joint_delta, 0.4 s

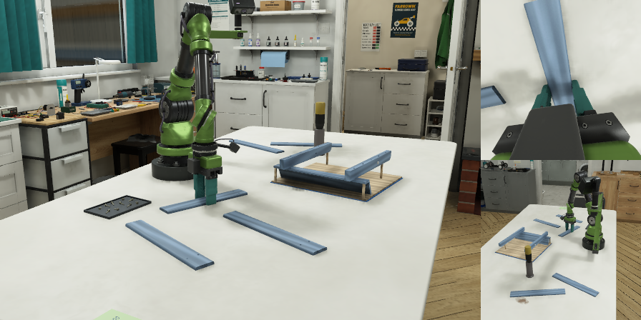R joints 26 23 -19 132 8 32 51, 221 -208 12, 0 0 -100, -89 45 0, 43. Camera 847 -1303 430, -42 88 -24, 90 43 0

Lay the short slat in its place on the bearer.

R501498500500498506498477
